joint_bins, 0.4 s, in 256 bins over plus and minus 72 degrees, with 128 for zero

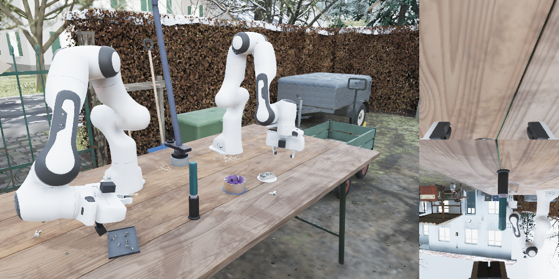R joints -52 28 3 117 49 98 -153, 467 -571 941, 17 96 -23, -98 18 0, 2. L joints -6 6 7 162 17 12 -93, 423 367 836, 2 -7 -100, 98 22 0, 80. Camera 1232 -954 1387, -69 66 -30, 69 72 0

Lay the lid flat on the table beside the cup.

128 128 128 128 128 128 128 0 110 127 125 132 156 126 108 255
